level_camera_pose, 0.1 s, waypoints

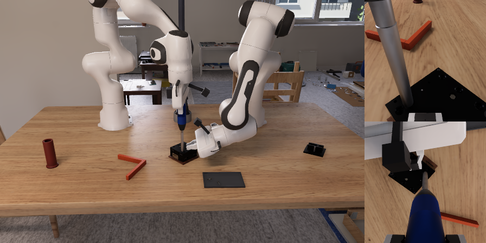R -4 394 1084, 3 100 3, -14 3 -99, 34. L 27 571 1108, -95 32 -2, -3 0 100, 0. Camera 631, 0 38 92, 100 0 0
R499598521503600503486503401034 L507643527405532498497500600000

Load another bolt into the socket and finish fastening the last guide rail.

R499600521503600503486503401000 L507644527405532497497501600000
